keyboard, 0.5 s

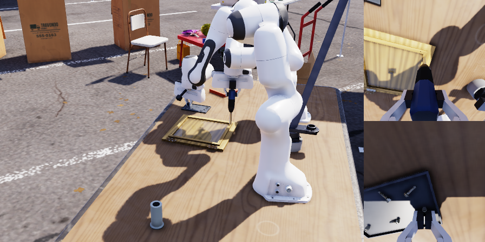R 40 885 2116, -1 100 0, -78 -1 62, 2. L 246 714 1832, 0 100 0, 99 0 -11, 33. Camera 901, 0 43 91, 100 0 0

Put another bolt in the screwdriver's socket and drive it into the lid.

R> r2 x2 L> r1 w1 x33
